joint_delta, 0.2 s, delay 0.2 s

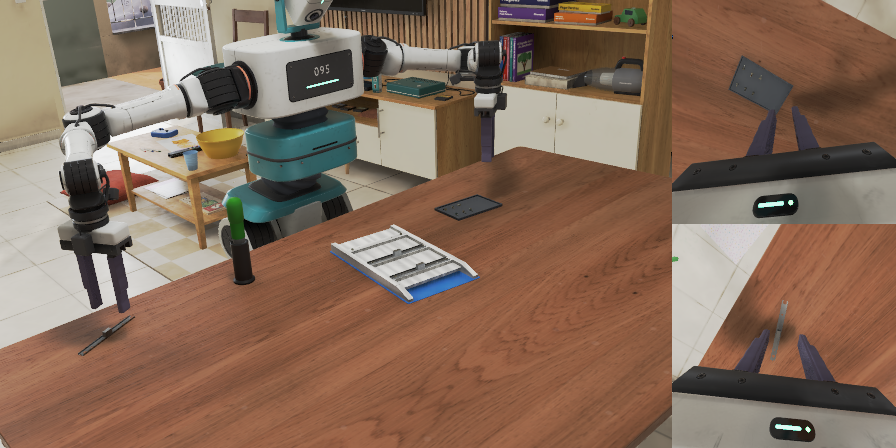R joints 115 101 -116 79 -94 88 40, 287 -672 68, 0 1 -100, 87 49 0, 54. L joints 61 68 -52 117 85 -104 75, 390 330 129, 0 0 -100, -50 86 0, 30. Torso joints 302. Base. Camera 1553 -1097 722, -73 57 -39, 64 77 -7

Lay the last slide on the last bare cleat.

R492492502458502493513505 B500500500
